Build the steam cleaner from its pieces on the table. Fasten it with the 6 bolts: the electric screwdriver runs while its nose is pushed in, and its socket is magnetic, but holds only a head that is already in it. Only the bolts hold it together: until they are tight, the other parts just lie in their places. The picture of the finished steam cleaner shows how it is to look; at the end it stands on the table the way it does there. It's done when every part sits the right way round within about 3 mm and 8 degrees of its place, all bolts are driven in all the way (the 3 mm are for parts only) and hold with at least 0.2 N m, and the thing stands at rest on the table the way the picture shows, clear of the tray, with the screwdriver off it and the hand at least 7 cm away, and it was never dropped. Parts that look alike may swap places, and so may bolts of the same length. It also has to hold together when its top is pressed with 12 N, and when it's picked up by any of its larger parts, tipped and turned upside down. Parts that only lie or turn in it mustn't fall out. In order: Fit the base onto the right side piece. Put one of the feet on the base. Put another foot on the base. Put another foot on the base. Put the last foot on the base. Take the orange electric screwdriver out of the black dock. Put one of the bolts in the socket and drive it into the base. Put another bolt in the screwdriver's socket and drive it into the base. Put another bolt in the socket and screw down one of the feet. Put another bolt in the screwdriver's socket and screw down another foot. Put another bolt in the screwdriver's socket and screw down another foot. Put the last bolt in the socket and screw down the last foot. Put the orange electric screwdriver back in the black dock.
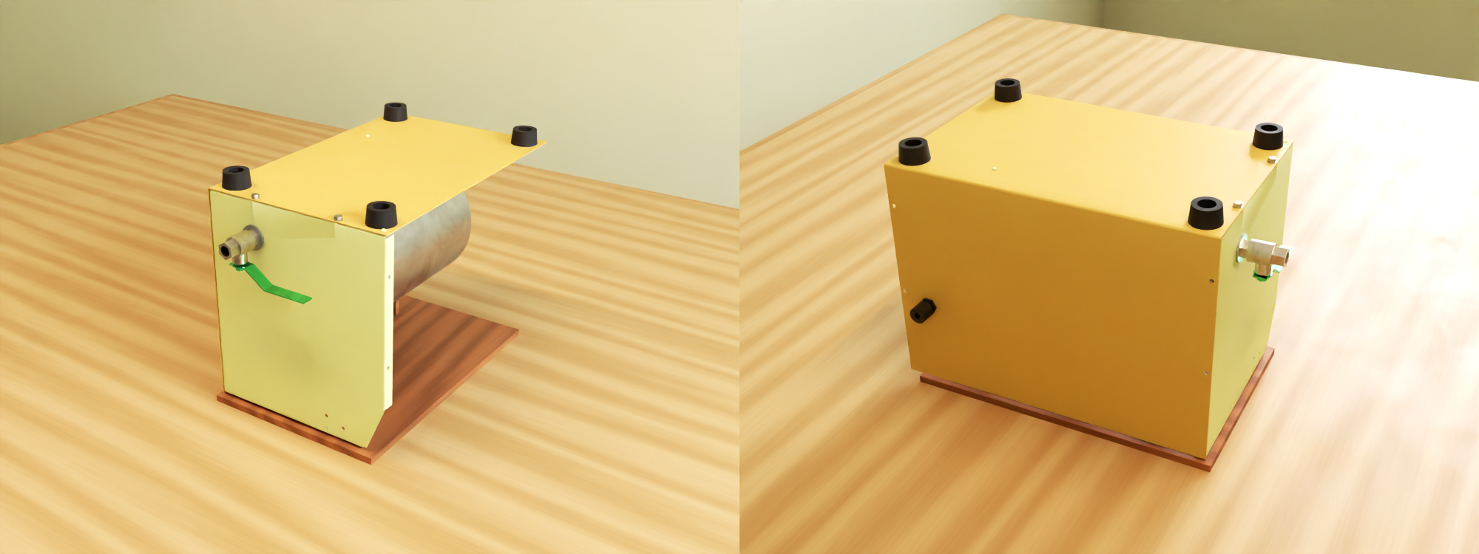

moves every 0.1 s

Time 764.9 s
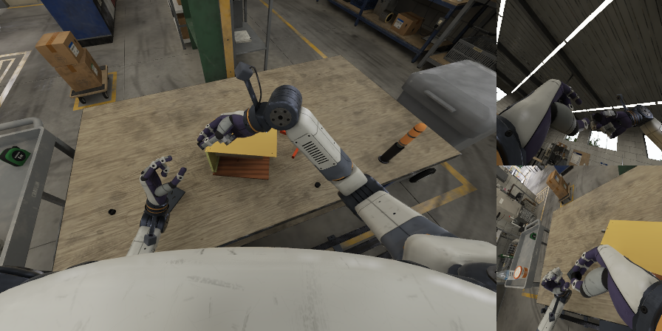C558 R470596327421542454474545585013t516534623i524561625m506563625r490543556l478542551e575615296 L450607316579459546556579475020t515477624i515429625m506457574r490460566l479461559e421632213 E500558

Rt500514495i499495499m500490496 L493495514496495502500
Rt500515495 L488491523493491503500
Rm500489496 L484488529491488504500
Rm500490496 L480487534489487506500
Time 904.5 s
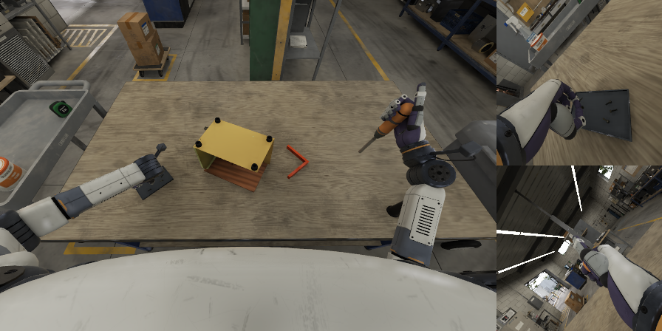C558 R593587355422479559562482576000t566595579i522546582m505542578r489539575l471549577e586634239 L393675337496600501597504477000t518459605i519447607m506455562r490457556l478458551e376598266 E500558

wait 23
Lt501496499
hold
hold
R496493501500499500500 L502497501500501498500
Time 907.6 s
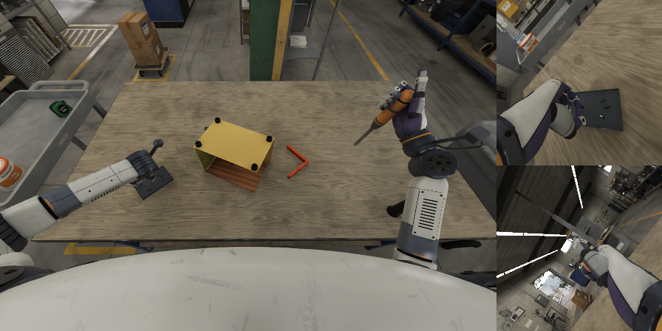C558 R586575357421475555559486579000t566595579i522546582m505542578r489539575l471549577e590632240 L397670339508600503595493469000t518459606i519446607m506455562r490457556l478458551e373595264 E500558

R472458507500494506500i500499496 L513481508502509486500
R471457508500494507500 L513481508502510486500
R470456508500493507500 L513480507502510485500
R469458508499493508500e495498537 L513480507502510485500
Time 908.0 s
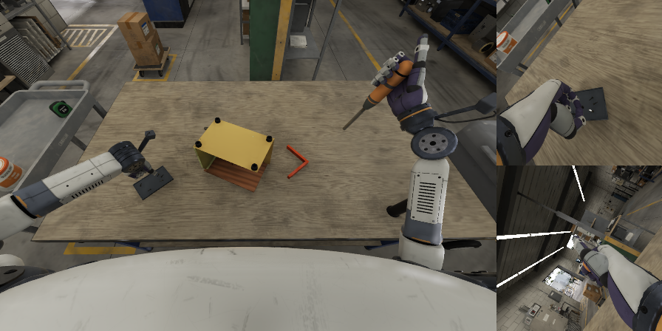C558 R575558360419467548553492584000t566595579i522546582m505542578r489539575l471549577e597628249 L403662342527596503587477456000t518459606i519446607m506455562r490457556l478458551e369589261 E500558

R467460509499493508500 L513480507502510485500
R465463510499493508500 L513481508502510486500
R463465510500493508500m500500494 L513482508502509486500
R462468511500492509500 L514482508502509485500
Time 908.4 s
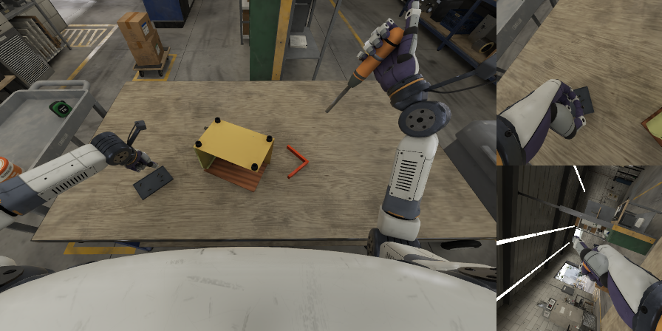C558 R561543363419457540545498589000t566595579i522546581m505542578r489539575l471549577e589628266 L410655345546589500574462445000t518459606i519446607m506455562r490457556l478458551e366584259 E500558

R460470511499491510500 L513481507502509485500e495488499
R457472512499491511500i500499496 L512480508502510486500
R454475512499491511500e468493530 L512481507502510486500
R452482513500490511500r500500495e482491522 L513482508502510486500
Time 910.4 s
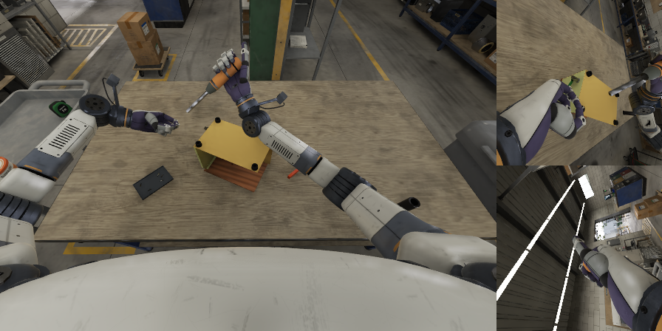C558 R481566382453412502484511598000t566595579i522545581m505541577r489538574l471548577e565613300 L440617359589523461479444420000t519459606i519446607m506455562r490457556l478458551e377593275 E500558

R486512496 L514488506
R491506497i500499496l500499498 L509493504
R495502498r499500495
Rm500500494
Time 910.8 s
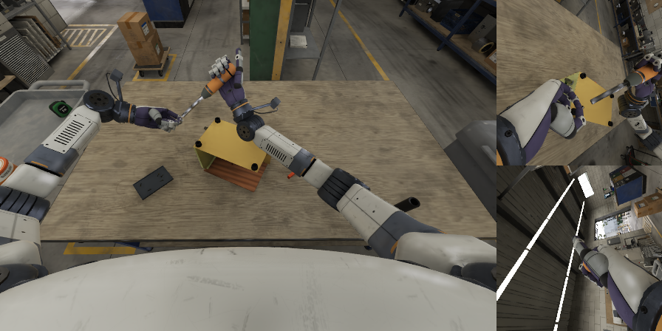C558 R478568381454411502484511598000t566595579i522545580m505541577r489537574l471548577e561613300 L443614360589522461478445420000t519459606i519447607m506455562r490457556l478458551e379593278 E500558

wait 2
Ri500499496
Rr500500495
R500499499500500501500
Rl500499498
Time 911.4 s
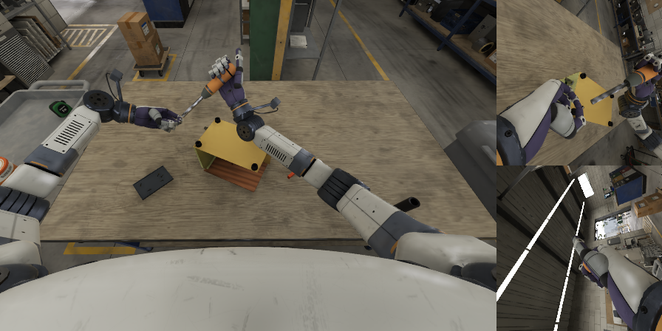C558 R478568381454411502484511598000t566595579i522544580m505540576r489537573l471548577e561613300 L443614360589522461478445420000t519459606i519447607m506455562r490457556l478458551e378593278 E500558

hold
R500499500
hold
Ri500499496
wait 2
L500499500504498502500
L500498500508494504500
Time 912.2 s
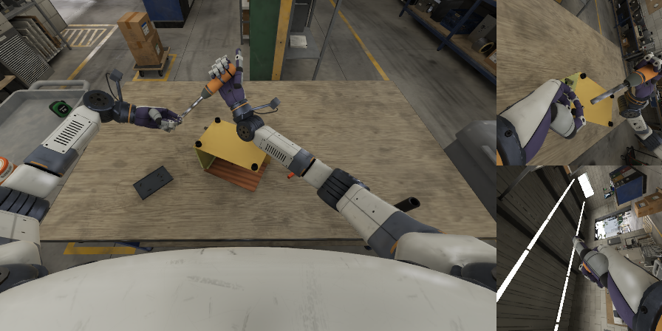C558 R478568381454411502484511598000t566595579i522544580m505540576r489537573l471547576e561614300 L443614361590523462480446419000t519459606i519446607m506455562r490457556l478458551e378593277 E500558

L500498500511492505500
L501498499512490505500
L502498499512490506500
L502498500512490506500
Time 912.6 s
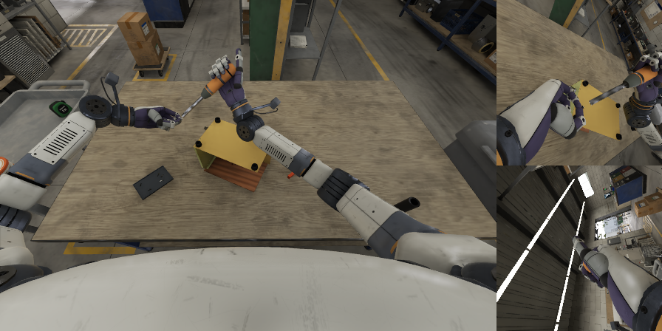C558 R478568381454411502484511598000t566595579i522544580m505540576r489537573l471547576e561614300 L443614361591535478494458409000t519459606i519447607m506455562r490457556l478458551e373591270 E500558

L502498500512491505500
L501498500511492504500
L501498500509493504500
L501499500507494504500
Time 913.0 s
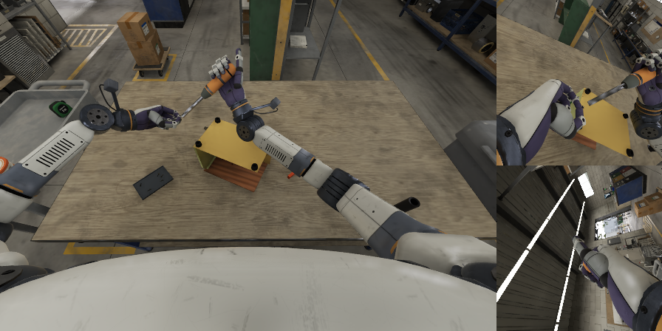C558 R478568381454411502484511598000t566595579i522544580m505540576r489537573l471547576e561613300 L443614362590543494507473404000t519459606i519447607m506455562r490457556l478458551e370589264 E500558

L501500499506495503500
L501499499505496502500
hold
L500500500
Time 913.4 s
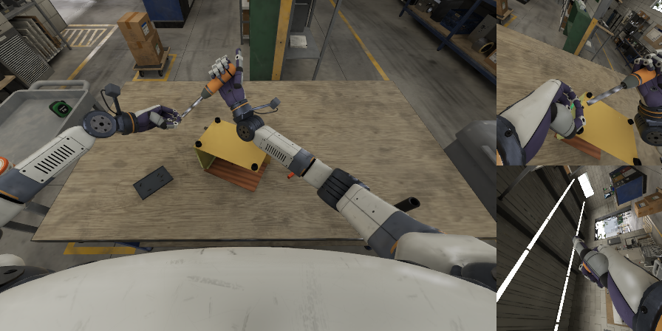C558 R478568381454411502484511598000t566595579i522544580m505540576r489537573l471547576e561613300 L444614362589546502513479403000t519459606i519447607m506455562r490457556l478458551e369588262 E500558

hold
hold
hold
hold
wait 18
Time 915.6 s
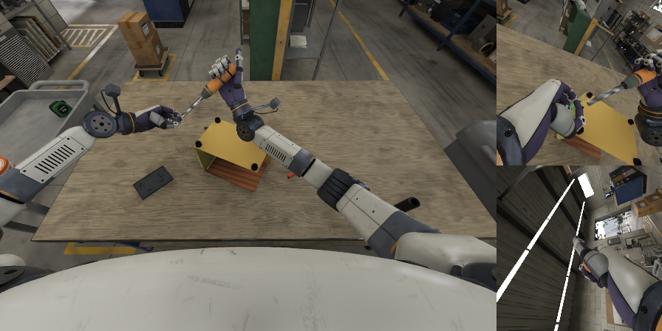C558 R478568381454411502484511598000t566595579i522544580m505540576r489537573l471547576e561614300 L444614363589546502513479403000t519459606i519447607m506455562r490457556l478458551e369588262 E500558

L501498500500501501500
L502494501500501502500
L503492503500501503500e500494507
L504493503
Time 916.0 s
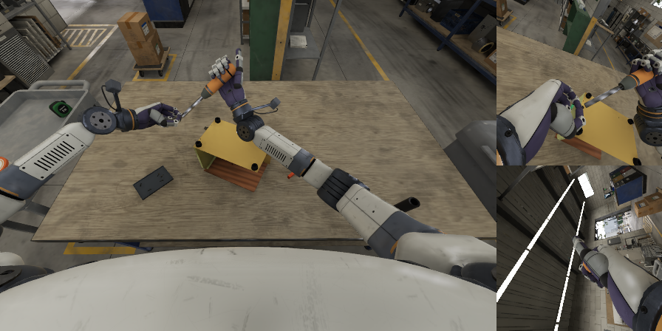C558 R478568381455411502484511598000t566595579i522544580m505540576r489537573l471547576e561614300 L444612363587549501512479403000t519459606i519447607m506455562r490457556l478458551e369587264 E500558

L503495502
L503497500
L502498500
L502500501
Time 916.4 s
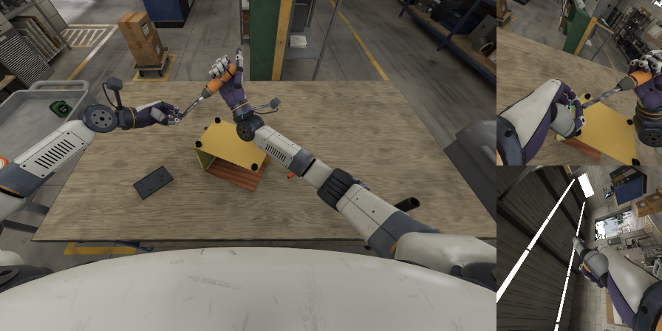C558 R478568381455411502484511598000t566595579i522544580m505540576r489537573l471547576e561613300 L445611364587549501512479403000t518459606i519446607m506455562r490457556l478458551e369586265 E500558

L502501501t501497498
L502501501
L502501501
hold
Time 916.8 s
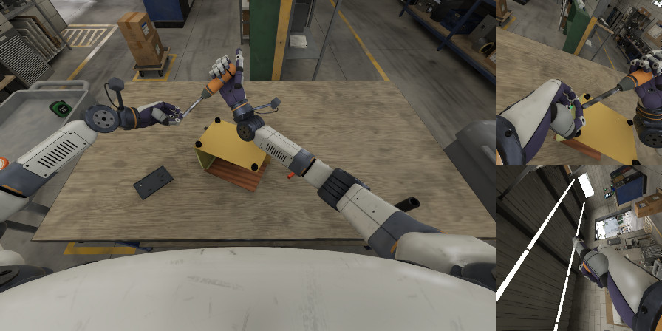C558 R478568381454411502484510598000t566595579i522544580m505540576r489537573l471547576e561613300 L446612364587549501512479403000t518459605i519447607m506455562r490457556l478458551e370587265 E500558

hold
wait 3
Lt501496498
L501500499504497502500i500505497
L501500499510492505500t501495498
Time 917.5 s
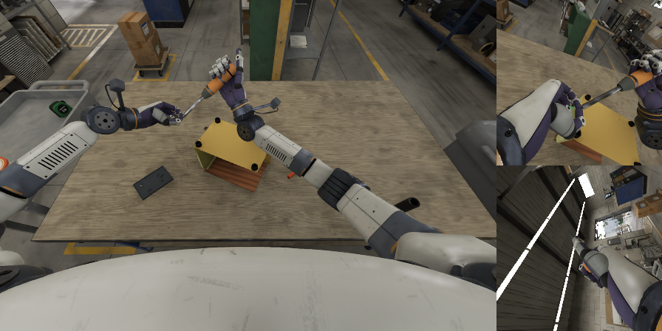C558 R478568381454411502484510598000t566595579i522544580m505540576r489536573l471547576e561613300 L446612364586550505515483403000t518459605i519447607m506455562r490457556l478458551e369587265 E500558

L501500498514489508500i501505497
L501498498514489510500
Rr500501495 L501498498513488511500
Rm500501494l500499498 L502498499513487511500
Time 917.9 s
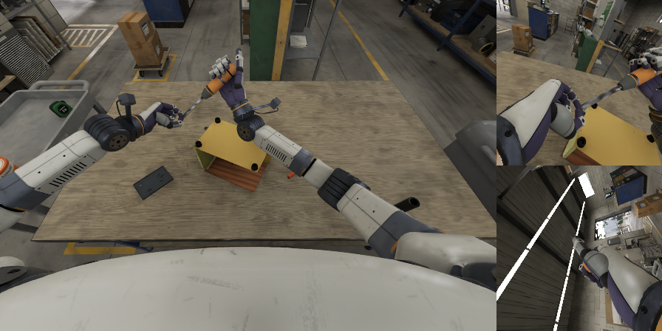C558 R478568381454411502484510598000t566595579i522544580m505540576r489536573l471547576e562613300 L446612365576559528531504405000t518459605i519447607m506455562r490457556l478458551e368588260 E500558

L501499499513486510500
L501498499514486510500
L501498498514486509500
L501498499515487508500
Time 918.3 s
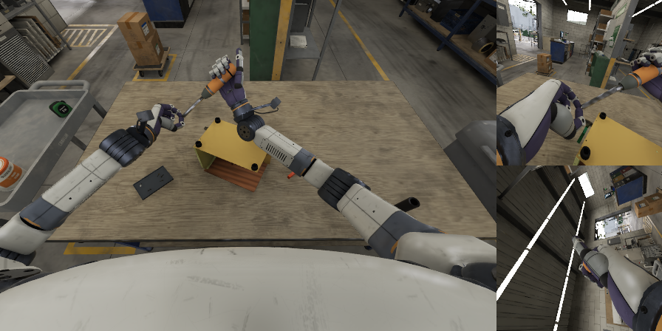C558 R478568381454411502484510598000t566595579i522544580m505540576r489536573l471547576e562613300 L445612365563561549545523414000t518459605i519447607m506455562r490457556l478458551e375602255 E500558

L501499499516488507500
L501500500516489507500t502498499i501503498m500500501l500500501
L501500499516489507500m500500503r500501502l501501502
L501500500516489507500m500501503
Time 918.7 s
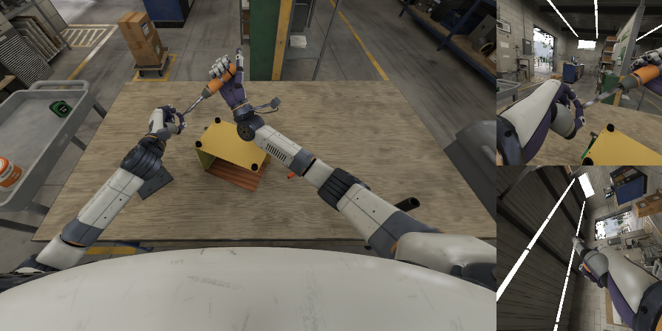C558 R478568381454411502484510598000t566595579i522544580m505540576r489536573l471547576e562613300 L445611366548554569553545428000t518459606i519447607m506455563r490457556l478459551e388618248 E500558

L501500499516488507500t501497498m500501503r500501502l501501502
Ri500499496 L502500499516488507500t501496499i500504498m500500501l500500501
L502500498515487507500t501497499i500503499e557531482
L502500498514485507500
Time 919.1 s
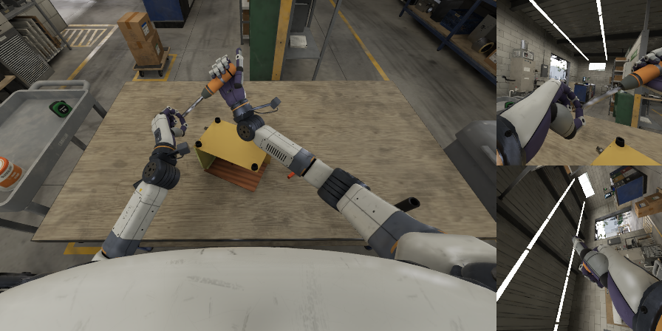C558 R478568381454411502484510598000t566595579i522544580m505540576r489536573l471547576e561613300 L444611366529539588558565452000t518459606i519447607m506456566r490458558l479459553e408631241 E500558

L502500499513484507500m500500501r500500501e561521488
L502500500512484507500l500500501e544512496
L503500500507486504500e523505505
L503499499500486501500r500501500e512503510
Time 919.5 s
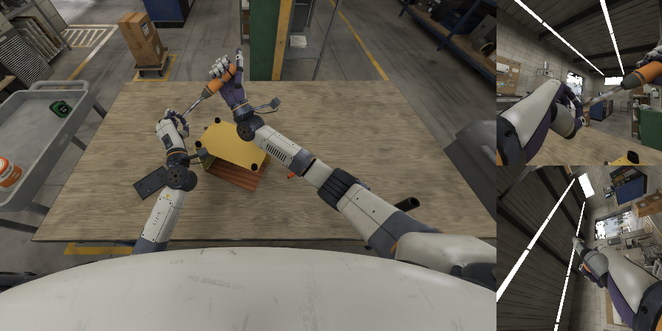C558 R478568381454411502484510598000t566595579i522544580m505540576r489536573l471547576e561613300 L444610366507529595561574473000t518459606i519447607m506456566r490458559l478459554e425637238 E500558

Rm500501494 L503498499494487498500e509502514
L503498498492487497500e509502516
L503499498493491498500t502496498
L502501499i501504498
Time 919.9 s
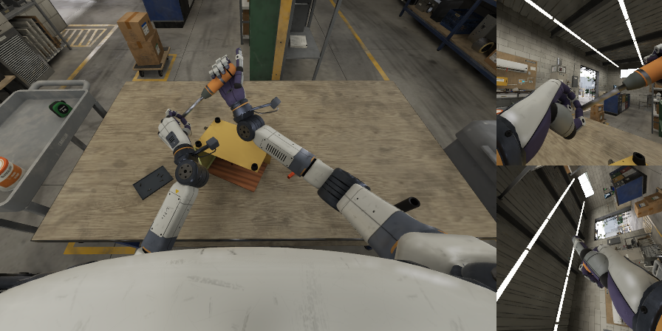C558 R478568381454411502484511598000t566595579i522544580m505539576r489536573l471547576e561613300 L444610365494537593567570476000t518459606i519447608m506456566r490459559l478459554e428638243 E500558

Lt502495497i501505497m500500499r500499499l500500499
Rr500501495 Lt502494497m500500498r500499498l500500498
Ll500499498
Lm500499498r500499498
Lt501496498i500503498m500500499r500500499
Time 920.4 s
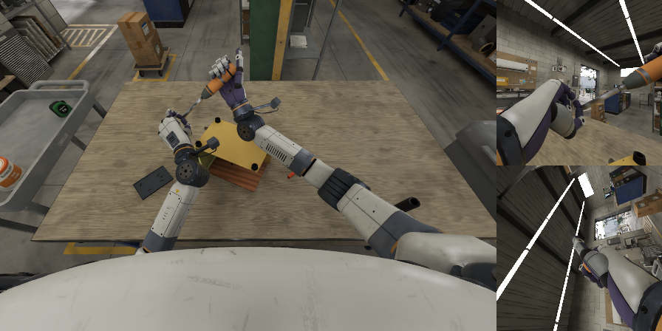C558 R478568381454411502484511598000t566595579i522544580m505539576r489536573l471547576e562613300 L444611365494538592567570476000t518459606i519447607m506455564r490458557l478458552e429638243 E500558

Lt500499500i500501500m500500501r500500501l500501501
Lt500502500i500498500
Lt500504500i499496500
Lt500508500i499493500m500500502r500501501l500500501
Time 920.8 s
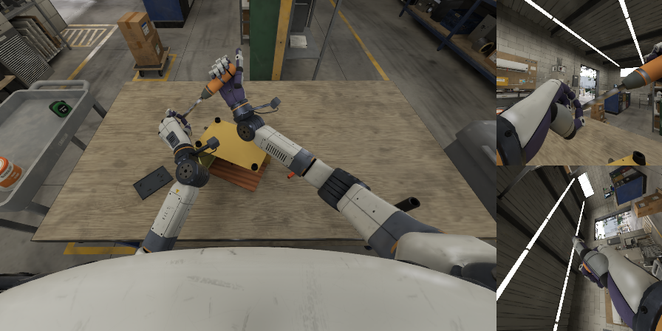C558 R478568381454411502484511598000t566595579i522544580m505539576r489536573l471547576e562613300 L444611365494538592567570475000t517460606i519445608m506455565r490458558l478459553e429638243 E500558

Ri500499496 Lt501508500i499494500m500502504r500502504l501502503
Lt500505500i499495500m500501504r500501505l501502503
Rm500501494 Li500498500m500500502l501502503
Lm500500502r500500503l500500502
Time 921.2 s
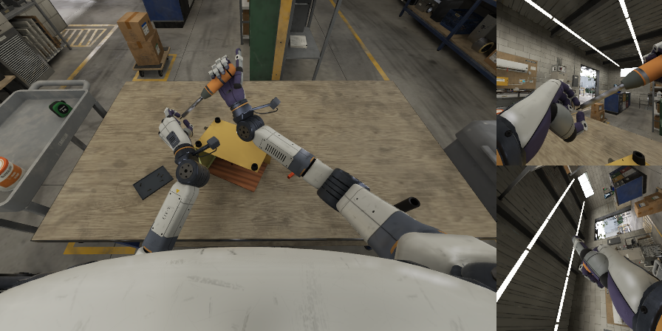C558 R478568381454411502484511598000t566595579i522543580m505539576r489536573l471547576e561614300 L444610365494538592567570475005t518468606i518438608m506457569r490459563l479461556e429638243 E500558

Lm500500502l500500502
Lm500500505r500500502
Lr500501502l500500502
hold
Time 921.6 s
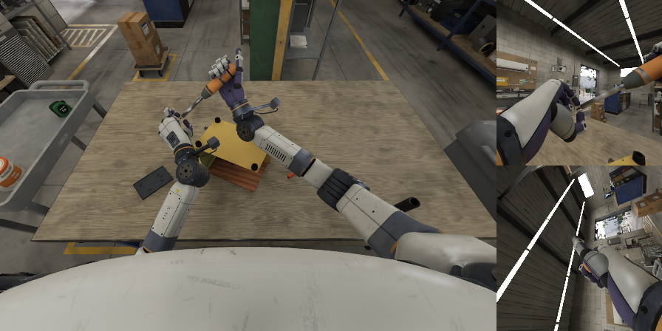C558 R478568381454411502484511598000t566595579i522543580m505539576r489536573l471547576e561614300 L444611365494538592567570475005t517468606i518438608m507457574r490460566l479461559e429638243 E500558

Lr500500501
hold
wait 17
R501498500 L498501499
R505494502 L491506496500501500500
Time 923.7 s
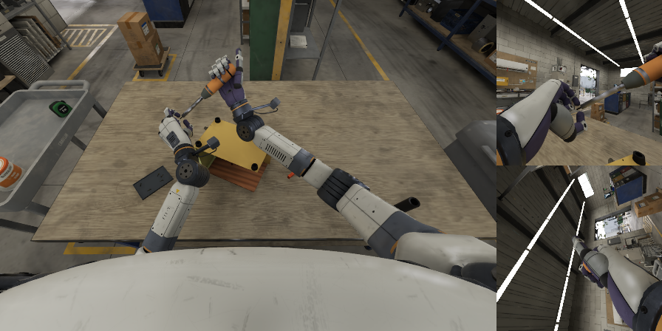C558 R478568381454411502484511598000t566595579i522543580m505539576r489536573l471547576e561614300 L444611365494538592567570475005t517468606i518438608m507457574r490460566l479461559e429638243 E500558

R508490503500500499500 L485510493498502502500
R504487501502500496500 L484510493494506504500e470493489
R497487497503501493500 L488507496491509506500
R490488494504501491500 L492504499490511507500
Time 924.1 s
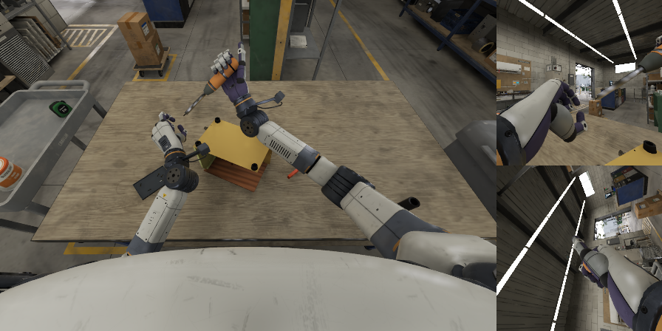C558 R479564381450413500485509598000t566595579i522543580m505539576r489536573l471547576e564612301 L439614363499544590562571466005t517468606i518438608m507457574r490460566l479461559e419635240 E500558

R486489492504501490500 L494503500489512507500
R484490491504501489500 L495502500489512507500
R484491490504501488500 L495502500489512508500
R484493490504501488500 L495503499489512508500
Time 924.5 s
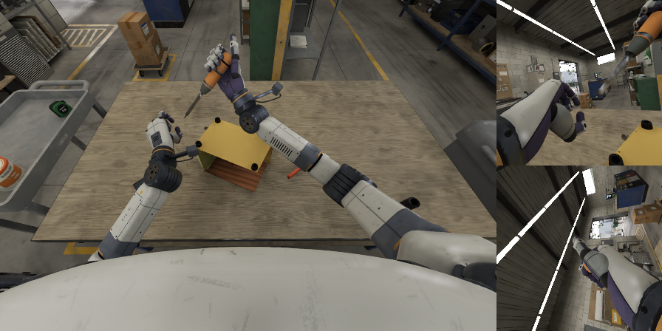C558 R473561378438422497487506599000t566595579i522543580m505539576r489536573l471547576e565611302 L437616363508557582547570447005t517468606i518438608m507457574r490460566l479461559e403629241 E500558

R483494490505501489500 L495502499489512507500
R483496490505501489500 L496502500489512507500
R483497491505501489500 L496502501489512507500
R484498492504501488500 L496501501488512508500
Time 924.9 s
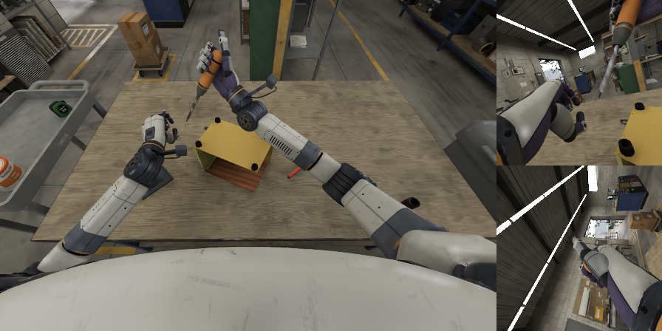C558 R467560374428431493489502599000t566595579i522543580m505539576r489536573l471547576e564611303 L436618362513568572532566432005t517468606i518438608m507457574r490460566l479461559e387618245 E500558

R484498491504500488500 L496501500488512508500
R484498491504500489500 L496502500489512507500
R483499491505501489500 L496502500489512507500
R483500491505501489500 L496502500489512507500
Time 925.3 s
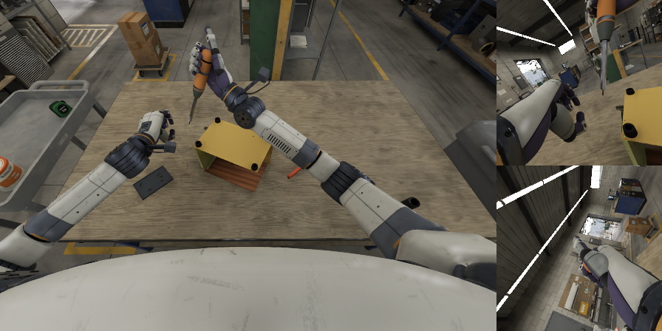C558 R459560370417446490490497599000t566595579i522543580m505539576r489536573l471547576e563610303 L434619362516581556511555417005t517468606i518438608m507457574r490460566l479461559e375603251 E500558

R483502490505501488500 L495503500489512507500
R483503490504501488500 L496503501489512507500
R484505490504501488500 L496503501489512507500
R484505490505501489500 L496502501488512508500
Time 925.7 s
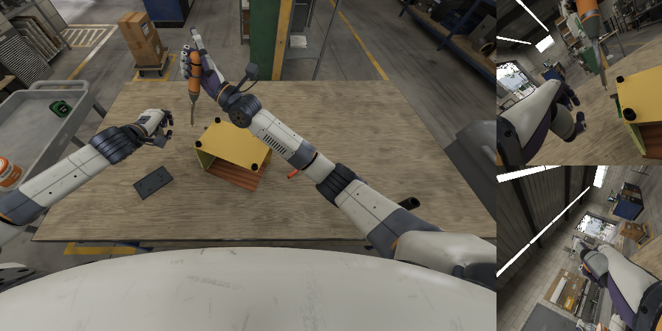C558 R452562367410458488490493599000t566595579i522543580m505539576r489536573l471547576e560611302 L433621362516589542494543410005t517468606i518438608m507457574r490460566l479461559e368590257 E500558

R484507491505501489500 L496503500488511508500
R483507491504501489500 L496502501489512507500
R484508492504501489500i500499496 L496503501489512507500
R485509491504501489500 L497502501489512507500
